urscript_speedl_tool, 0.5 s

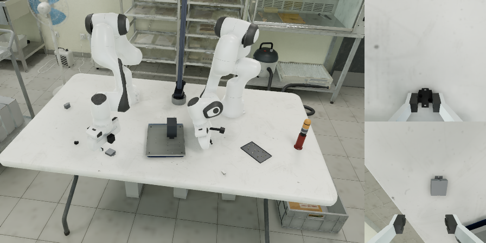R -353 984 1091, 0 100 0, 51 0 86, 61. L 192 1054 1216, 38 92 -7, -17 0 -99, 21. Camera 1075, 2 60 80, 100 -4 0

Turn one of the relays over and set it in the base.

speedl(in_tool([0.001, 0.000, 0.000, 0.00, 0.00, 0.00]), a=5) # right
rq_move(61) # right
speedl(in_tool([0.013, 0.000, -0.029, -0.06, -0.75, 0.42]), a=5) # left
rq_move(202) # left
